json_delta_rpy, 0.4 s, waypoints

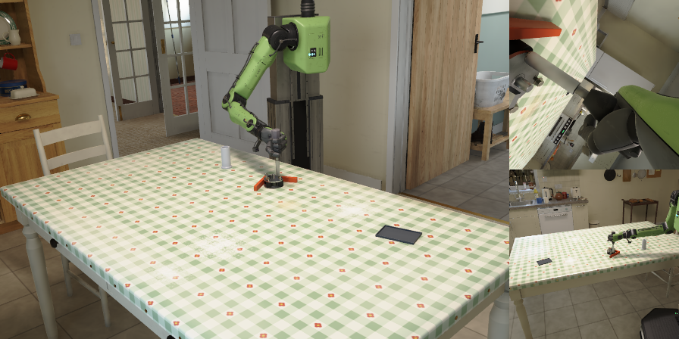R 547 -396 148, 82 -56 -10, 55 83 -6, 0, tips 35 63 103, 20 36 69, 6 35 69, -9 32 64. Base. Camera 2228 -1071 686, -89 32 -32, 35 93 -5

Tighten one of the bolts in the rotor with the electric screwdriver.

{"arm": {"position": {"x": 17.3, "y": -16.4, "z": 1.1}, "rotation": {"roll": -0.4, "pitch": -0.1, "yaw": -2.5}, "thumb": {"thumb_x": -0.8, "thumb_y": 2.0, "thumb_z": -1.2}, "index": {"index_x": 1.5, "index_y": 9.4, "index_z": -13.5}, "middle": {"middle_x": 0.4, "middle_y": 7.2, "middle_z": -10.7}, "ring": {"ring_x": -0.5, "ring_y": 8.1, "ring_z": -11.8}}}
